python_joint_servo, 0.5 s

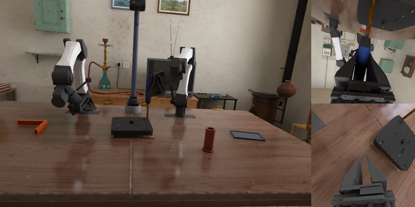R joints -2 17 110 77 55 17, 270 -201 87, -32 58 -75, 52 77 38, 18. L joints 23 -23 132 24 36 -36, 275 74 167, 7 -91 -40, 100 9 -1, 30. Camera 1360 -9 386, -97 11 -23, 10 99 7
right.servo_j([-0.037, 0.296, 1.919, 1.349, 0.968, 0.295])
right.gripper.move(0.018)
left.servo_j([0.403, -0.401, 2.302, 0.420, 0.623, -0.635])
left.gripper.move(0.030)

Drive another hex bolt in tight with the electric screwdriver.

left.servo_j([0.611, -0.654, 2.499, 0.171, 1.146, -0.201])
left.gripper.move(0.020)
